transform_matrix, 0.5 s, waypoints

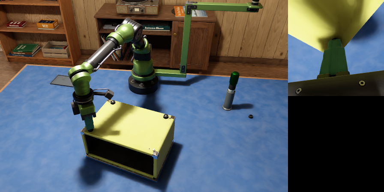R 514 -131 171, 1 0 -100, 87 49 0, 0. Camera 1140 166 814, -78 -11 -61, -13 99 -1
matrix: -0.494 0.870 0.005 0.514 0.870 0.494 -0.002 -0.131 -0.004 0.004 -1.000 0.171; gripper: 0.000

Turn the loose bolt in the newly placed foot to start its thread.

matrix: -1.000 0.031 0.002 0.516 0.031 1.000 -0.002 -0.131 -0.002 -0.002 -1.000 0.169
